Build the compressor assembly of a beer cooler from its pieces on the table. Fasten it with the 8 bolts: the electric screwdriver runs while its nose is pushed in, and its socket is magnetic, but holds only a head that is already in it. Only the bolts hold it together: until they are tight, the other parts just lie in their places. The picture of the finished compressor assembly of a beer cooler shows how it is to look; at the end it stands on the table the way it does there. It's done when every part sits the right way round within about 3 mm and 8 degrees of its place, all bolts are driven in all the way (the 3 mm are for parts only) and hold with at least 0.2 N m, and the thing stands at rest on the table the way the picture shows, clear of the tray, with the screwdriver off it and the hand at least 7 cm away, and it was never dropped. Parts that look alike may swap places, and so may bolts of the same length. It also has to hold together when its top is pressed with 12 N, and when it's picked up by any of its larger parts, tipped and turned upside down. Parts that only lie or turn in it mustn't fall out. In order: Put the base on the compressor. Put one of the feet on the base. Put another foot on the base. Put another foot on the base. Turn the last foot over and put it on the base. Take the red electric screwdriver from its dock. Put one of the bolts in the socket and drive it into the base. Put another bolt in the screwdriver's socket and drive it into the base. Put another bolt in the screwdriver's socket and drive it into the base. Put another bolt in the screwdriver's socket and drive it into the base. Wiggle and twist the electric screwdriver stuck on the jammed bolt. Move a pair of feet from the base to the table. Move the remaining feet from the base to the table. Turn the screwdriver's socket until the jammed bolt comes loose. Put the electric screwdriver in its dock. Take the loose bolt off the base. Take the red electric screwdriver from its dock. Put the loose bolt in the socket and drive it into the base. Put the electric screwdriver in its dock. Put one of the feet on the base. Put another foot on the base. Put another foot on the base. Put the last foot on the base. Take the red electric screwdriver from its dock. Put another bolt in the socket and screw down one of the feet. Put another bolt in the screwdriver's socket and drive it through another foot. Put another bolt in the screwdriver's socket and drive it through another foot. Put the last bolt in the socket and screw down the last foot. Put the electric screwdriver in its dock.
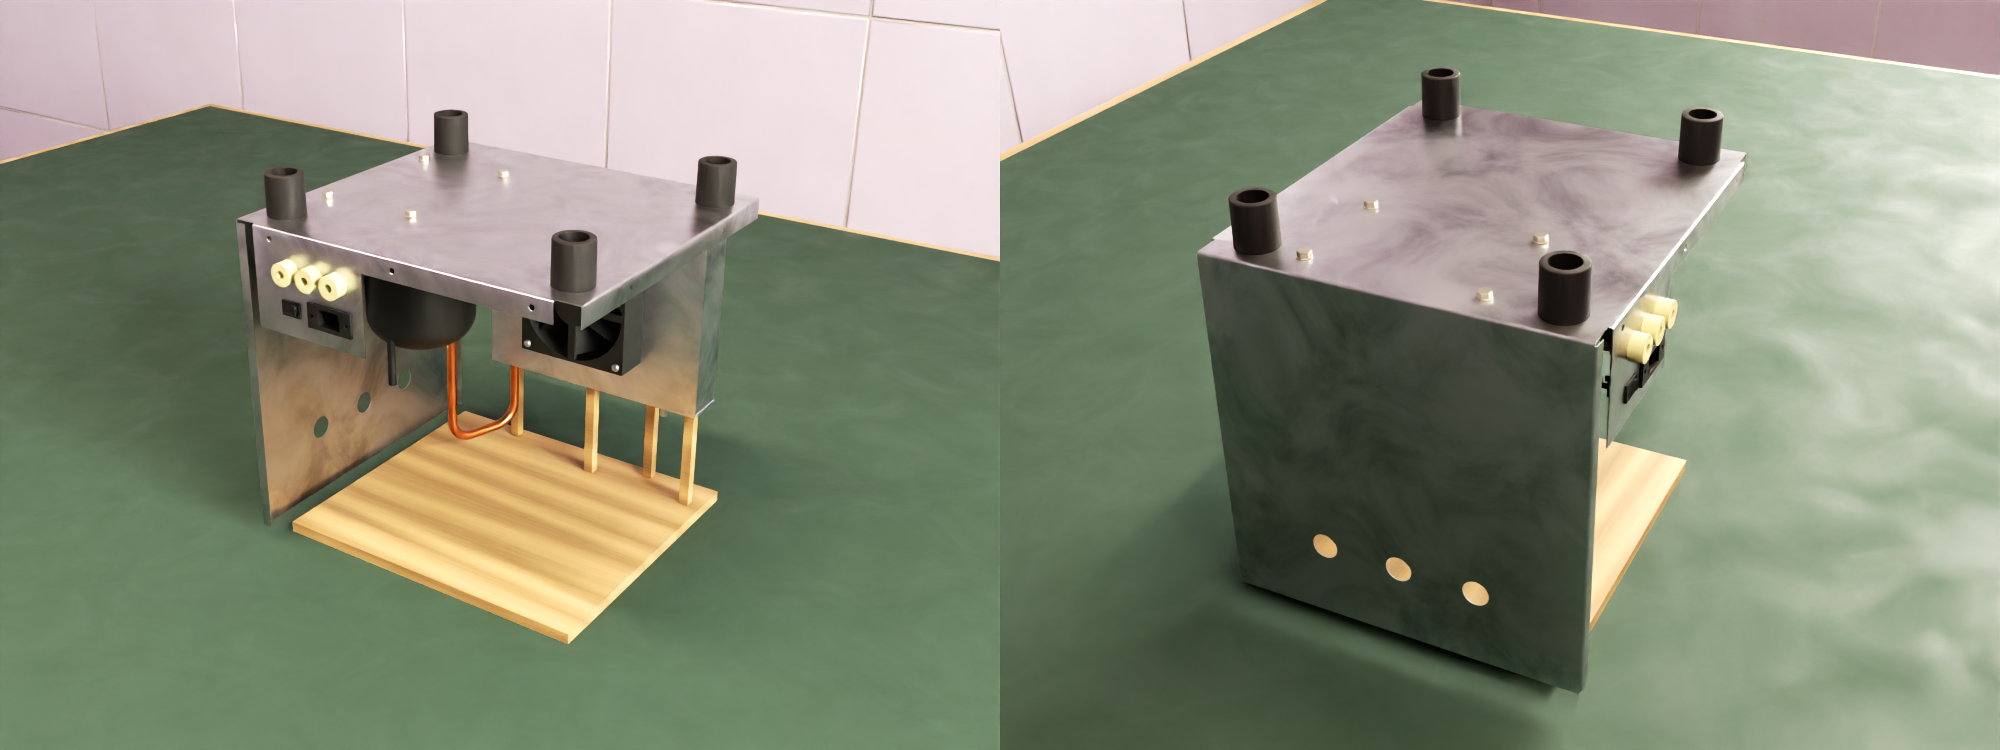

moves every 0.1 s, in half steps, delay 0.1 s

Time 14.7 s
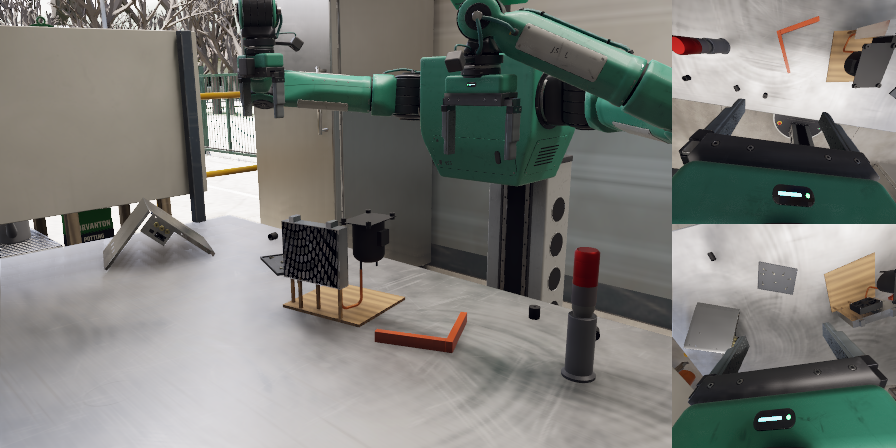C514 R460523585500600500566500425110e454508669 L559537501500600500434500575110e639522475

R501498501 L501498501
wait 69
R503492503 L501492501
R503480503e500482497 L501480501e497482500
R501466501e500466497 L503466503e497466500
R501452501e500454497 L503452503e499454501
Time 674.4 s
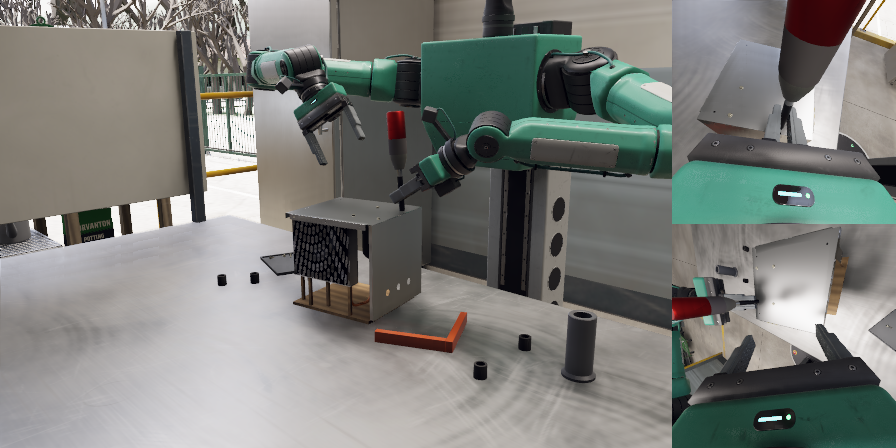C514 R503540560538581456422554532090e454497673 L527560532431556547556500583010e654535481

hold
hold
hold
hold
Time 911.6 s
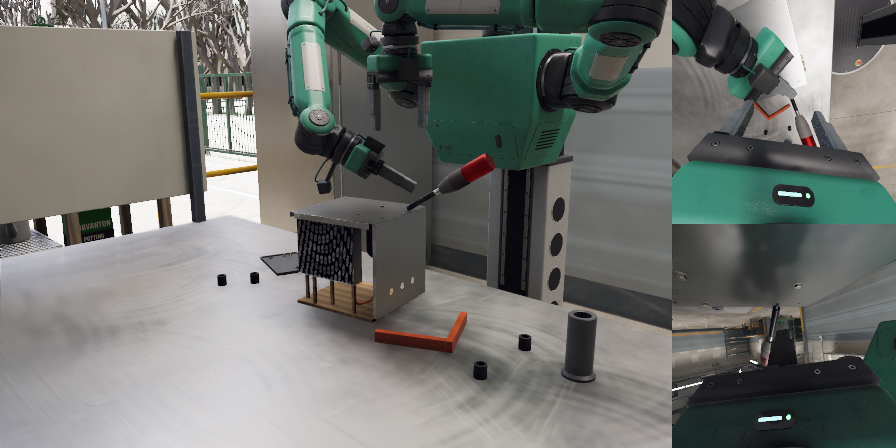C514 R537555531585550482518505598000e487463609 L530527532500600501593500538086e609480483

hold
hold
hold
hold
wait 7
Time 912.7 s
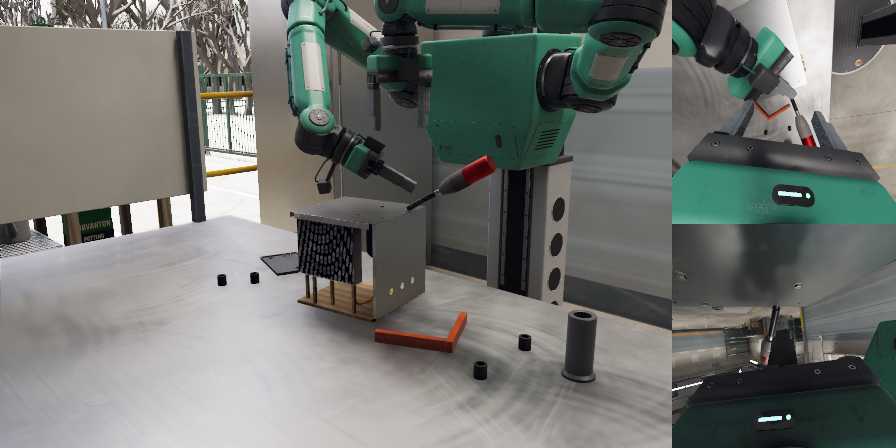C514 R537555531585550482518505598000e487463609 L530527532500600501593500538086e609480483

hold
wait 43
L500494503
L500490503
L500484503
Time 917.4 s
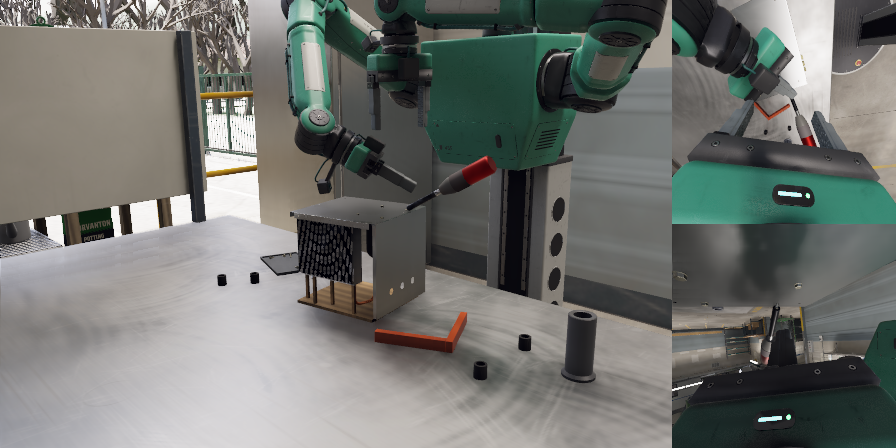C514 R537555531585550482518505598000e487463609 L530526532500600501593500538086e609480483

L501480504
L504476502
L507476499501498501500
L516480494505498506500
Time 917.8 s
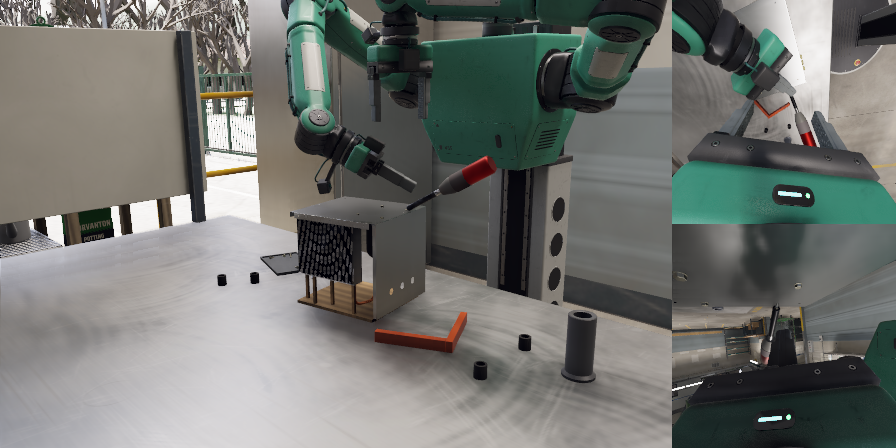C514 R537555531585550482518505598000e487463609 L530522531499600501592500538086e610478484

L526488487511496512500
L538496479515494516500
L545498473519492521484
L553498469523490523500
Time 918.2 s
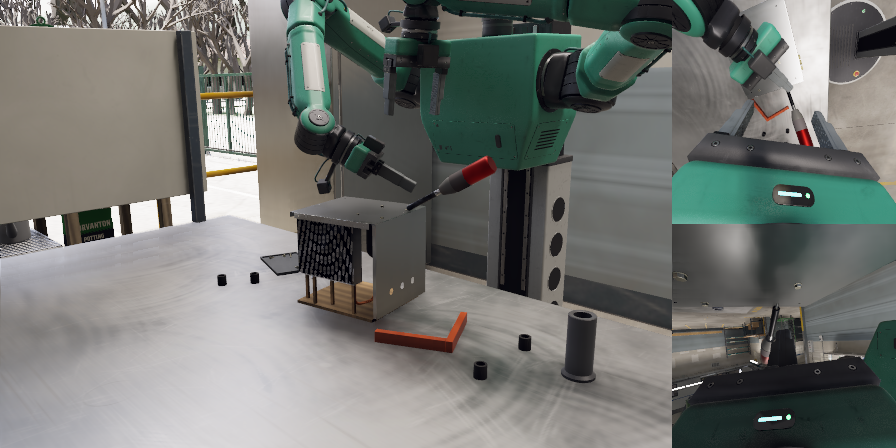C514 R537555531585550482518505598000e487463609 L537521527487599511590507543071e626483479

L557500468524490524500
L559500466524490524500
L558496469523490525500
L554500470523490525500
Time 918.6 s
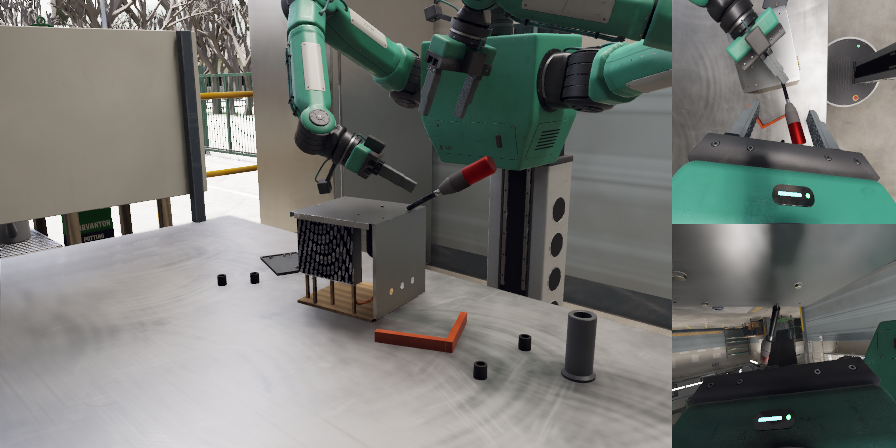C514 R537555531585550482518505598000e487463609 L550521519468591527585515551070e653494478

L553506469524490524500
L550514469524490524500
L550524469524490524500
L548530473524490524500
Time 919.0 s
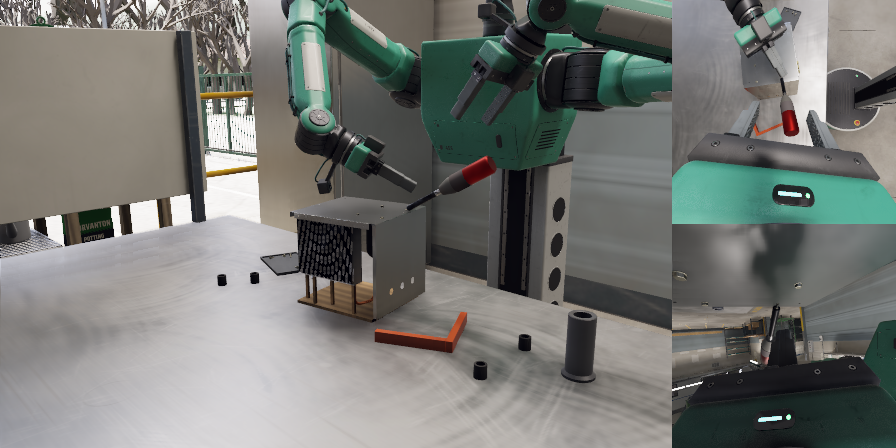C514 R537555531585550482518505598000e487463609 L561524512450577539577520560070e678504485

L547534474524490524500
L541534477521490524500
L535534479520490522500
L525534486517492519500
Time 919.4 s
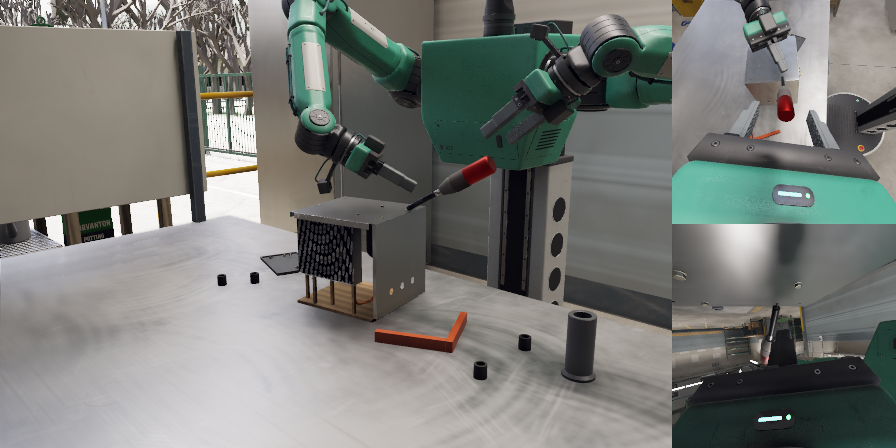C514 R537555531585550482518505598000e487463609 L570532506434560546568522570070e698507496

L512530495513494515500
L501526504509496508500
L491518511
L488512513501500501500
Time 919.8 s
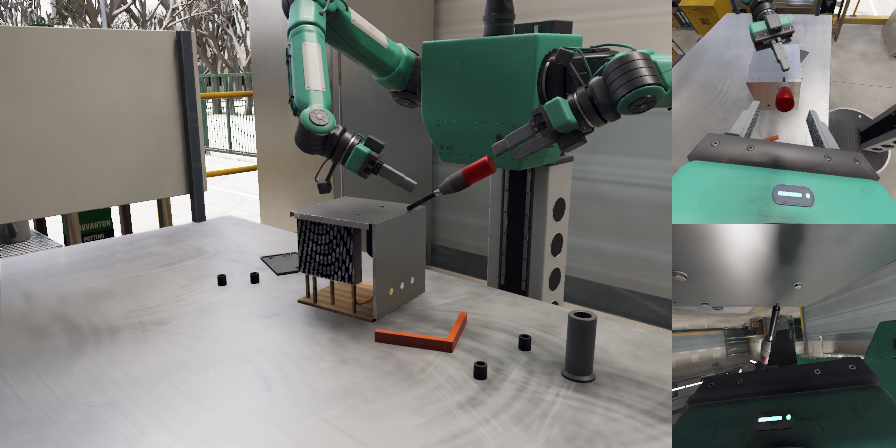C514 R537555531585550482518505598000e487463609 L570538506429551548565521573070e701508499

L489508512
L494504508
hold
hold
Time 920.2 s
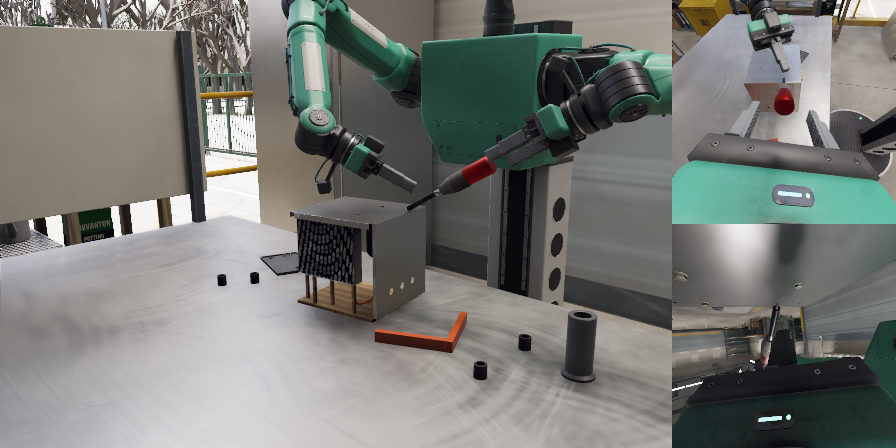C514 R537555531585550482518505598000e487463609 L569539507429551548565521573070e700508498

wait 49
L497500505
L491504508
L482510513
L472518520
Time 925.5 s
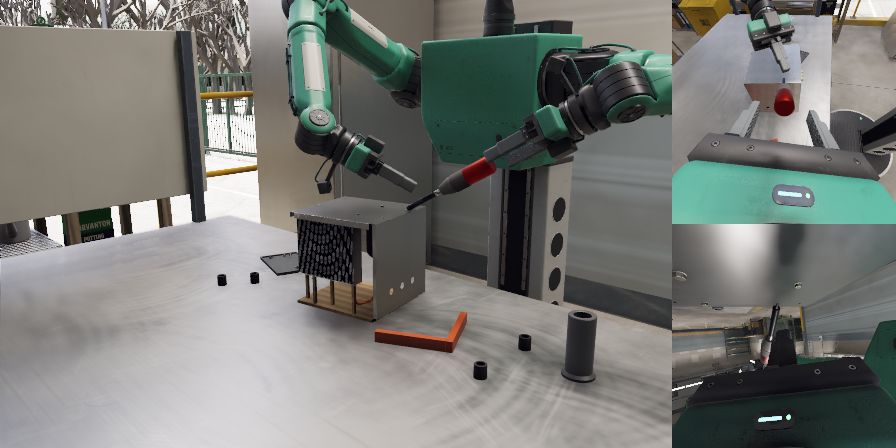C514 R537555531585550482518505598000e487463609 L568540508429551548565521573070e698508497

L465524526
L459530529497498500500
L460528530
L464524529
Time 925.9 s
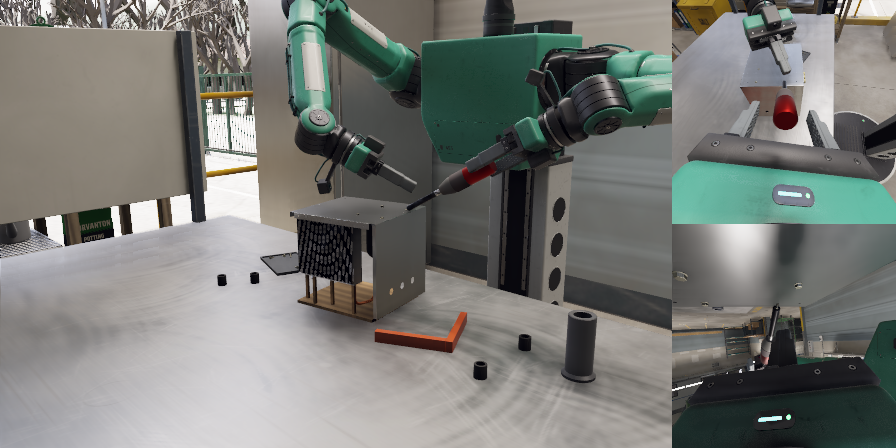C514 R537555531585550482518505598000e487463609 L560546513428551547564522573070e691510492

L470520527500500500500
L476518521e471502483
L484514515
L488508511
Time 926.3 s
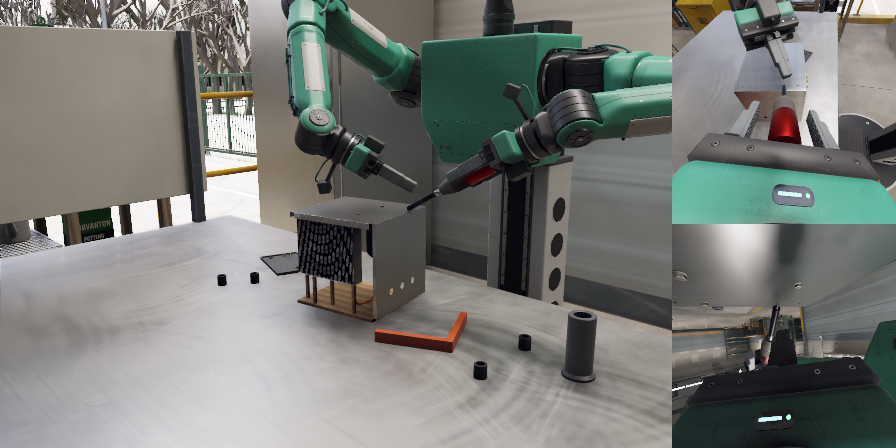C514 R537555531585550482518505598000e487462608 L554551517428551548564522573070e685511488

L494504508
hold
hold
hold
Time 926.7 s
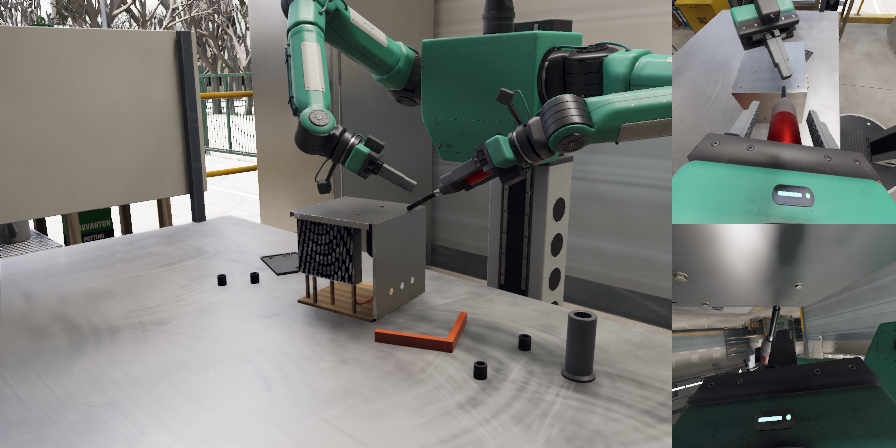C514 R537555531585550482518505598000e487462608 L552552518428551547564522574070e684512488

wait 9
L500498503500500500460
L500498503500500500460
L500498503500500500460
L500498503500500500460
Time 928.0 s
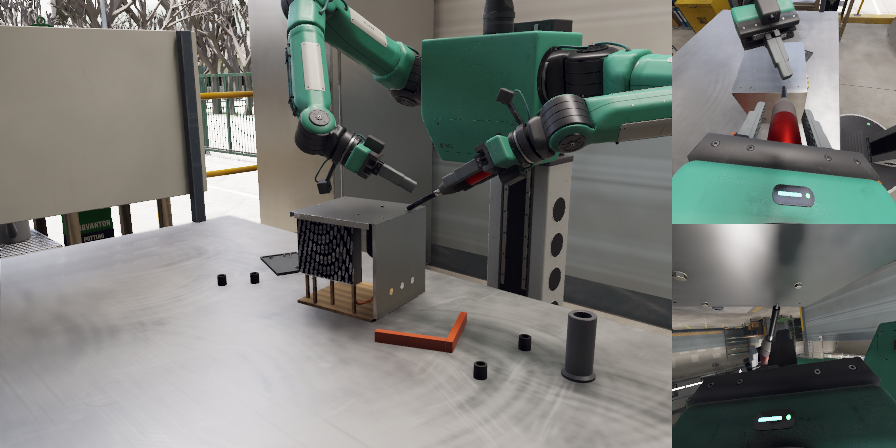C514 R537555531585550482518505598000e487462608 L552552518428551547564522574035e684512488

L500498503500500500490
L500498503500500500490
L500496503500500500490
hold
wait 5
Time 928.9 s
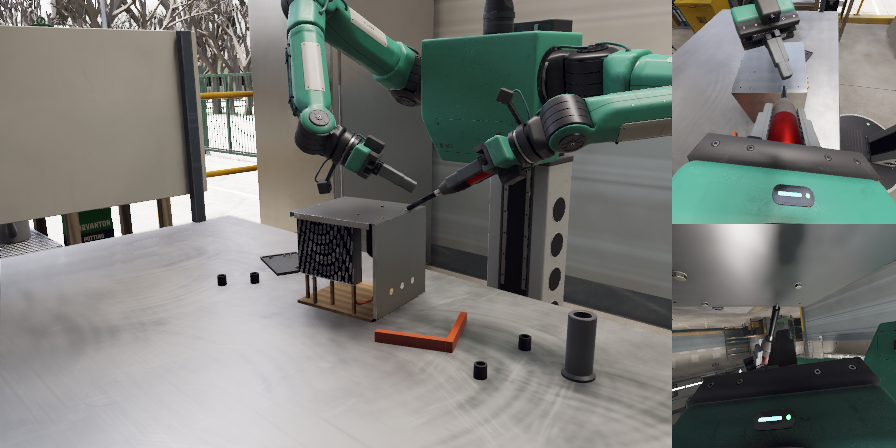C514 R537555531585550482518505598000e487462608 L553552518429551548564521574034e684512488

hold
hold
hold
hold
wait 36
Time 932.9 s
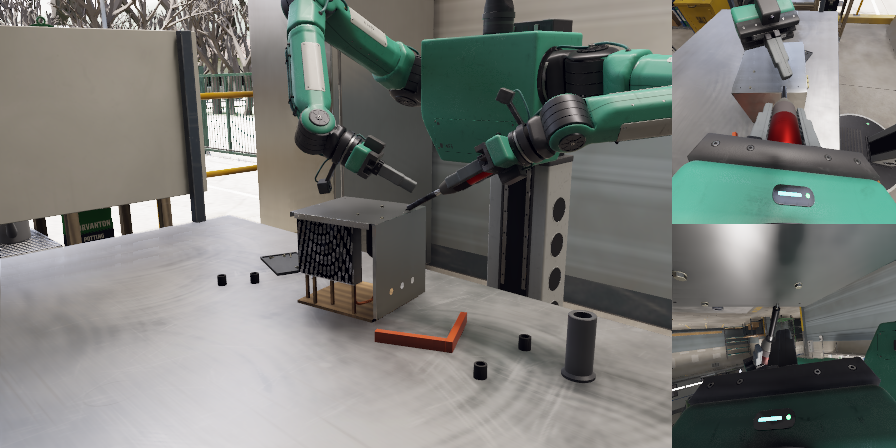C514 R537555531585550482518505598000e487462608 L552552518429551548564521573034e684512488

hold
hold
hold
hold
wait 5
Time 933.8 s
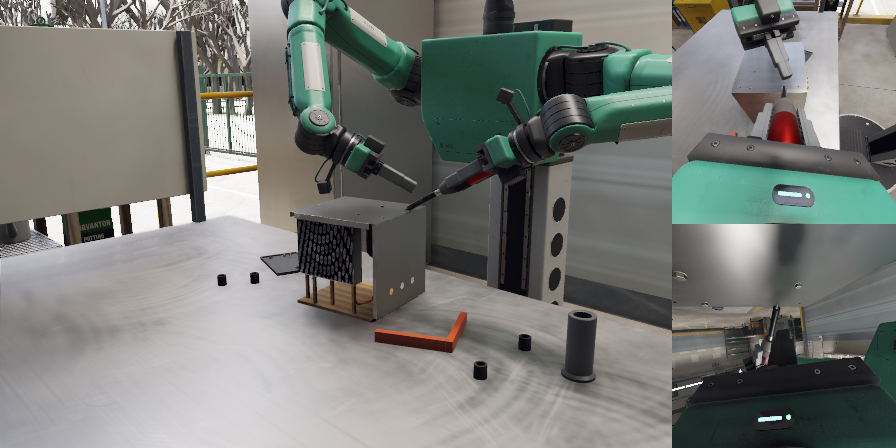C514 R537555531585550482518505598000e487462608 L552552518429551548564521573034e684512488

R500498503500500500540
R496498504500500500540
R491496505500500500540
R480492507500500500528
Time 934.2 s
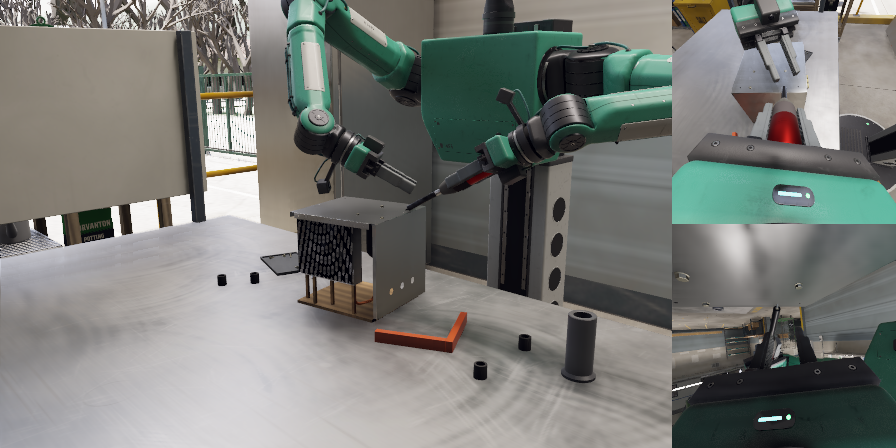C514 R536555532585550482518504598050e487462609 L552552518429551548565521573034e684512488

R470490508
R473490508
R480492507e487508509
R488494505
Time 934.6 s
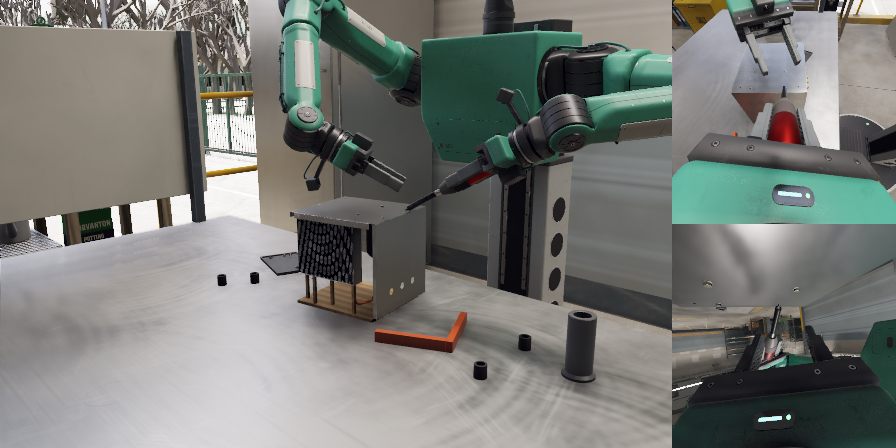C514 R530553533585550482518504598060e485462611 L552552518429551548565521573034e684512488

hold
hold
hold
hold
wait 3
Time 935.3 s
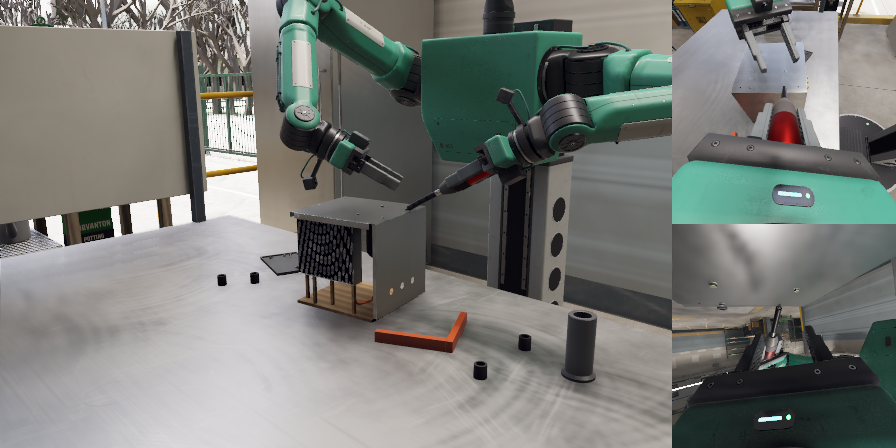C514 R530553533585550482518504598060e484462612 L552552518429551548564521573034e684512488

hold
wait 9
L497494505496500496500
L494488508491500490500
L491482511489500485500
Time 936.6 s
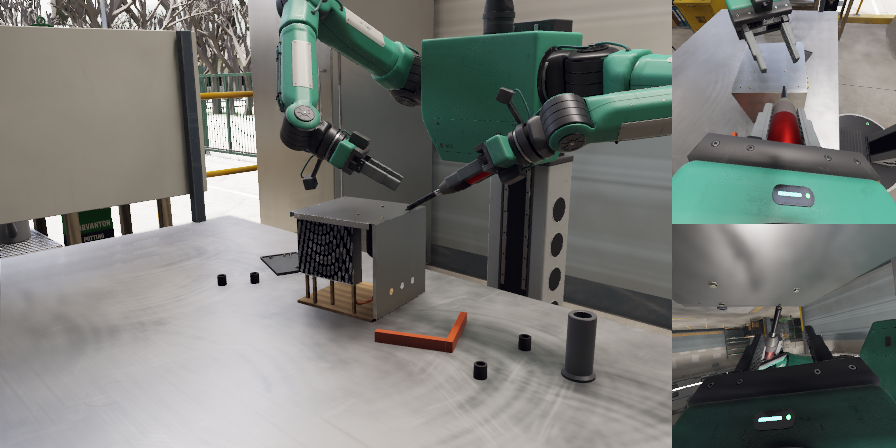C514 R530553533585550482518504598060e484462612 L552551518430553547565521573034e683511487

L491480511488500484500
L488480511488502484500
L488480511489500485500
L487482512491500487500
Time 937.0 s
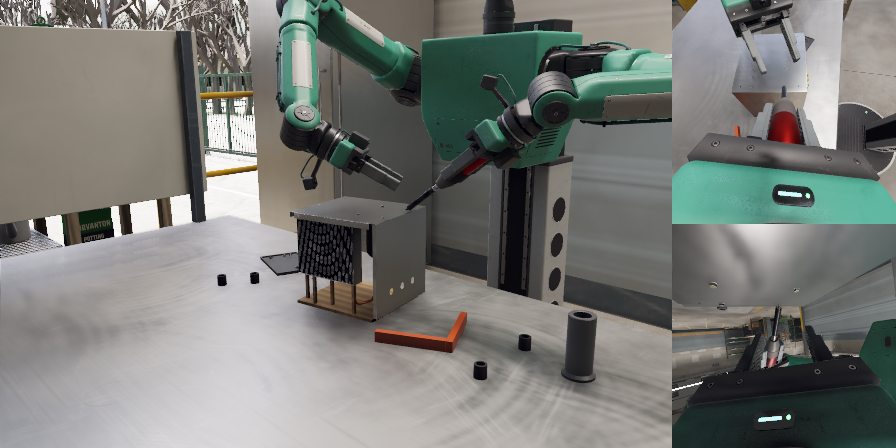C514 R530553533585550482518504598060e484462612 L550548519437566542568519571034e676509484

L488484513492500488500
L487484512492500488500
L485484513492500488500
L485484513492500488500
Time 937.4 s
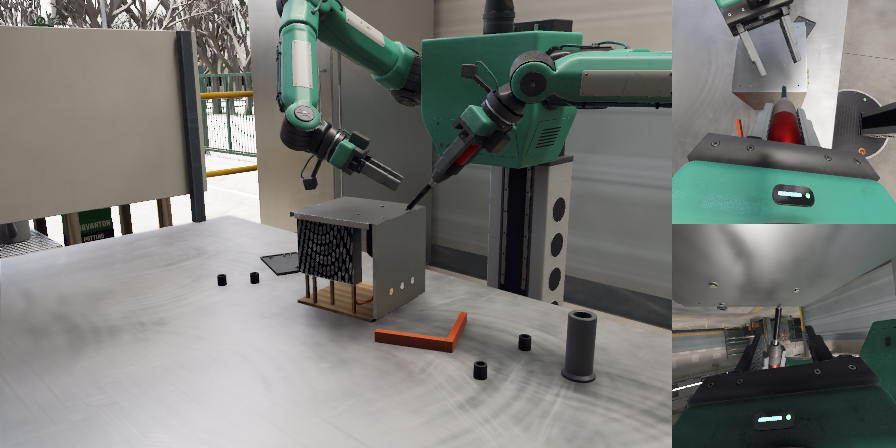C514 R530553533585550482518504598060e484462612 L548545521446576536569516570034e667506480

L485484513492500488500
L482484513492500488500
L482486513492500491500
L487488512496500496500
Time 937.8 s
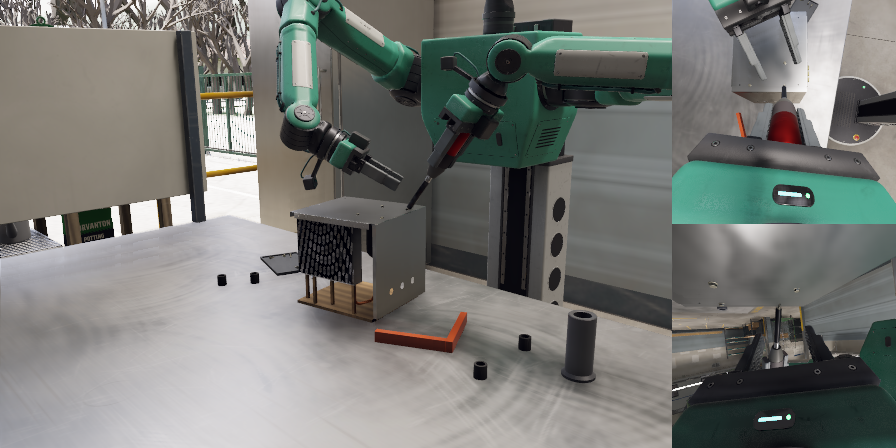C514 R530553533585550482518504598060e484462612 L546542522456585530571513569034e657502478

L490492509499500501500
hold
L495496507
hold
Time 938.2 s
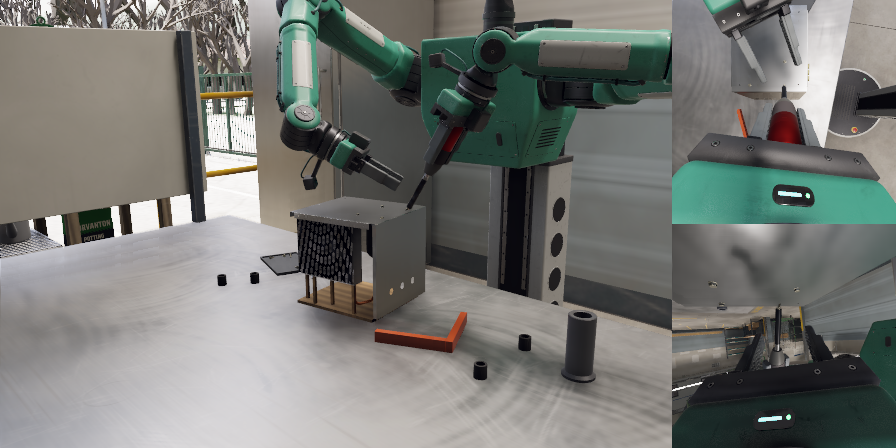C514 R530553533585550482518504598060e484462612 L545542523459587528572512568034e655501477

hold
hold
hold
hold
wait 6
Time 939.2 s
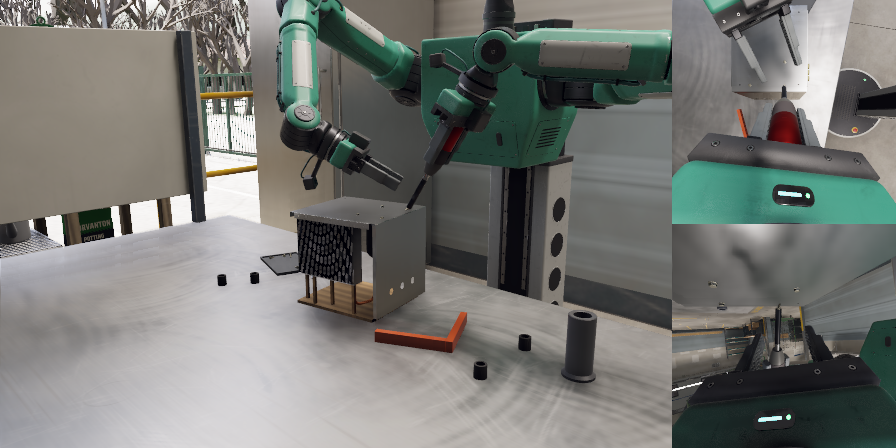C514 R530553533585550482518504598060e484462612 L545542523459587527572513568034e655501477

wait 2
L492496509501500504500
L487494512497500497500
L482492516495500491500
L479490519493500490500
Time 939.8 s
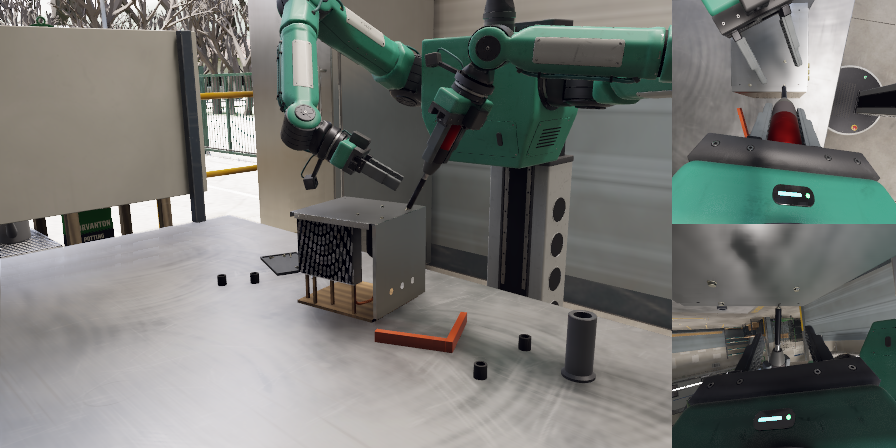C514 R530553533585550482518504598060e484462612 L544541524464590524572511568034e649499476

L481492517493500490500
L481492517492500491500e453478499
L481492517493500493500
L481492517493500490500
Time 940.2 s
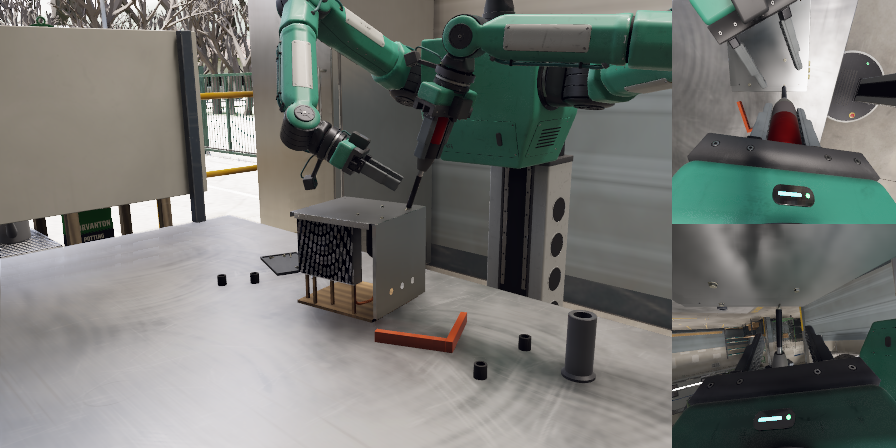C514 R530553533585550482518504598060e484462612 L541539526474595516574508567034e637493476

L479494516493500490500
L479496516493500490500
L481496517492500491500
L481496517493500493500
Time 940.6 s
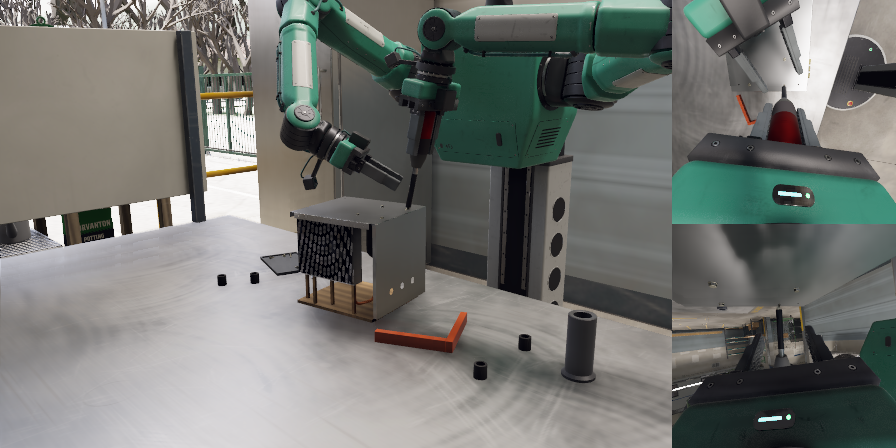C514 R530553533585550482518504598060e484462612 L537538528486599509574505567034e625488478

L479496516495500491500
L479498516495500491500
L481500517493502490500
L481500517491500490500
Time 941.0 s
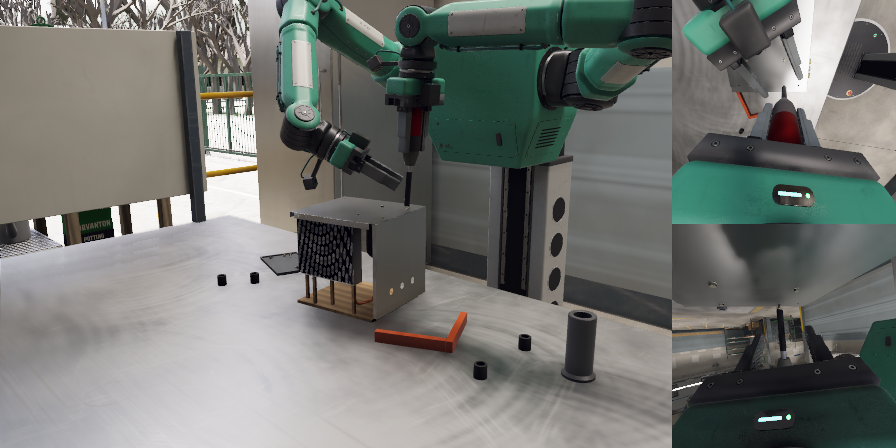C514 R530553533585550482518504598060e484462612 L534537530496600502575501566034e614484480

L486502515493500493500
R501498504 L495498507496500496500
L501496504499500499500
L503496503
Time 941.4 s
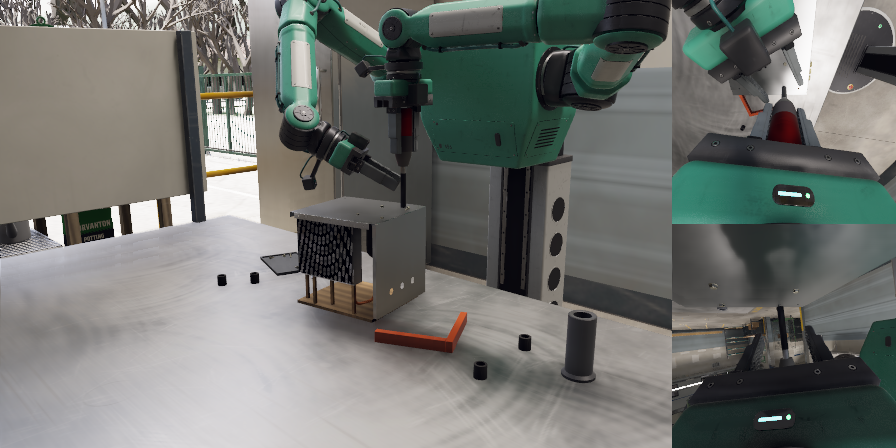C514 R530553533585550482518504598060e484462612 L532538532500600499575501566034e610483482

hold
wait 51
L500496503
L500494503
L498492504500502500500
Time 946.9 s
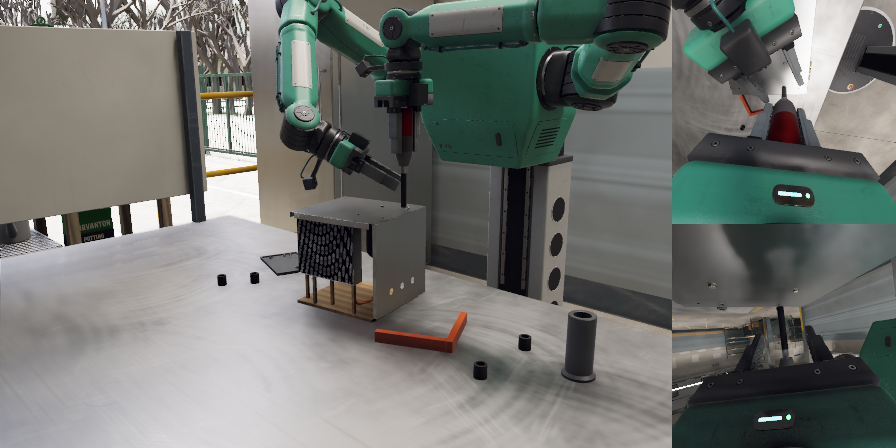C514 R530553533585550482518504598060e484462612 L532538532500600499575500566034e610483482

L498490504500506500500
L498488504500514500500
L500486503500524500500
L501484504500532500500
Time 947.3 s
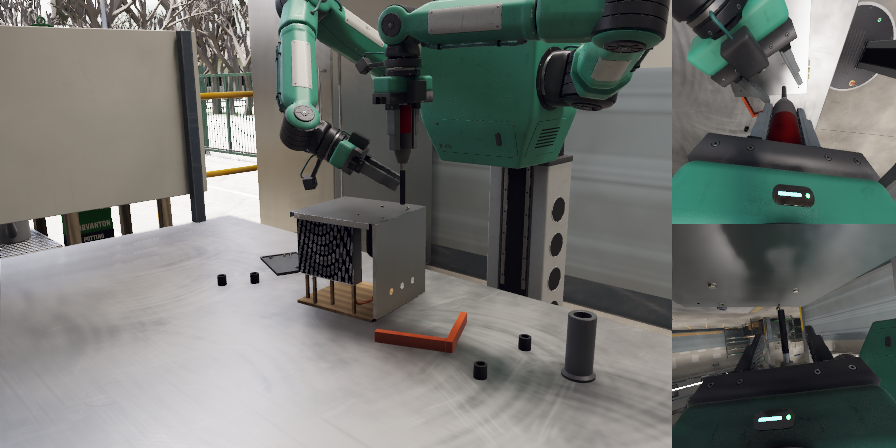C514 R530553533585550482518504598060e484462612 L531536532500600499581500558034e609482482

L500482503500534500500
L500482503500534500500
L500482503500534500500
L500482503500534500500
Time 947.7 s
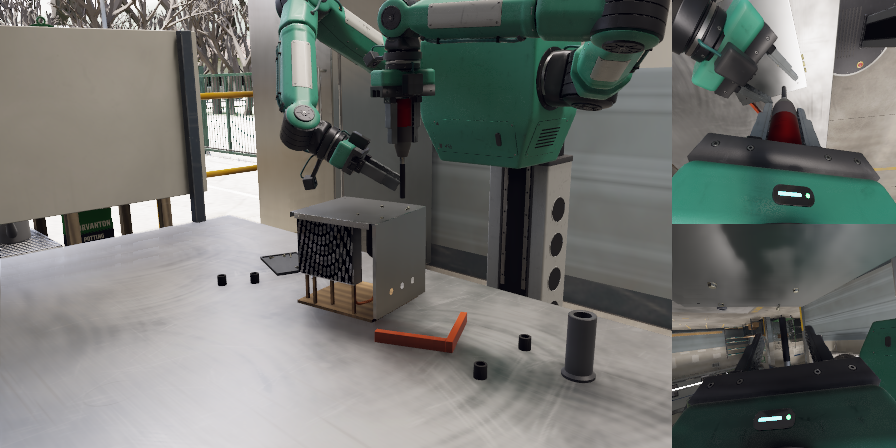C514 R530553533585550482518504598060e484462612 L531533532500600500594500535034e609482482

L500480503500534500500e497494503
L501484504499530501500
L501486504499524501500
L501490501500514500500
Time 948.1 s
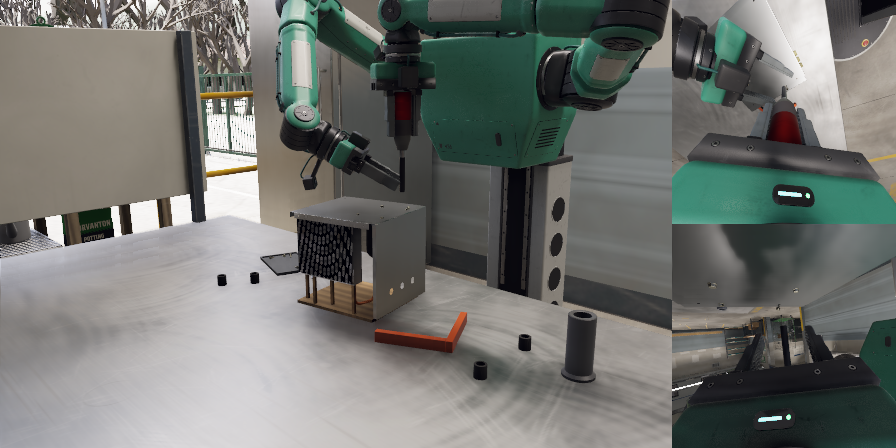C514 R530553533585550482518504598060e484462612 L531530532499600499599501512034e609482482

hold
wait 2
L501496504
hold
hold
